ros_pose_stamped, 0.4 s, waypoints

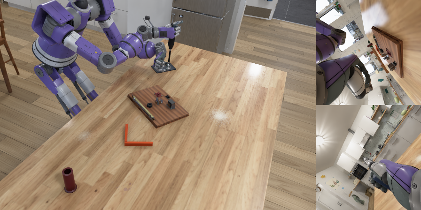R 580 264 1109, 34 94 7, 94 -35 4, 0, tips 66 95 80, 21 38 78, 5 35 75, -11 33 73. L 593 100 899, 89 -45 -6, 45 89 -2, 0, tips 18 -39 107, 19 -52 108, 7 -45 63, -10 -44 55. Base. Camera 1054 -1205 1717, -28 74 -62, 91 41 8
right_pose: {position: {x: 0.5795, y: 0.2641, z: 1.1087}, orientation: {x: -0.551, y: -0.401, z: -0.609, w: 0.407}}
right_gripper: {position: 0.0000}
right_thumb: {thumb_x: 0.0657, thumb_y: 0.0950, thumb_z: 0.0800}
right_index: {index_x: 0.0212, index_y: 0.0378, index_z: 0.0778}
right_middle: {middle_x: 0.0048, middle_y: 0.0352, middle_z: 0.0754}
right_ring: {ring_x: -0.0111, ring_y: 0.0334, ring_z: 0.0733}
left_pose: {position: {x: 0.5931, y: 0.0997, z: 0.8992}, orientation: {x: 0.161, y: 0.711, z: -0.166, w: 0.664}}
left_gripper: {position: 0.0000}
left_thumb: {thumb_x: 0.0176, thumb_y: -0.0392, thumb_z: 0.1066}
left_index: {index_x: 0.0191, index_y: -0.0516, index_z: 0.1081}
left_middle: {middle_x: 0.0065, middle_y: -0.0448, middle_z: 0.0629}
left_ring: {ring_x: -0.0099, ring_y: -0.0436, ring_z: 0.0555}
base: {forward: 0.0000, left: 0.0000, turn_left: 0.000}

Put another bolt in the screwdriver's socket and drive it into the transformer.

right_pose: {position: {x: 0.5792, y: 0.2641, z: 1.1090}, orientation: {x: -0.553, y: -0.402, z: -0.607, w: 0.405}}
right_thumb: {thumb_x: 0.0642, thumb_y: 0.0953, thumb_z: 0.0801}
right_index: {index_x: 0.0218, index_y: 0.0396, index_z: 0.0714}
right_middle: {middle_x: 0.0056, middle_y: 0.0381, middle_z: 0.0690}
right_ring: {ring_x: -0.0112, ring_y: 0.0345, ring_z: 0.0683}
left_pose: {position: {x: 0.5472, y: 0.1325, z: 0.8774}, orientation: {x: 0.099, y: 0.741, z: -0.110, w: 0.655}}
left_thumb: {thumb_x: 0.0177, thumb_y: -0.0432, thumb_z: 0.1048}
left_index: {index_x: 0.0199, index_y: -0.0464, index_z: 0.1046}
left_middle: {middle_x: 0.0065, middle_y: -0.0448, middle_z: 0.0635}
left_ring: {ring_x: -0.0099, ring_y: -0.0436, ring_z: 0.0554}
base: {forward: -0.0001, left: -0.0001, turn_left: 0.000}
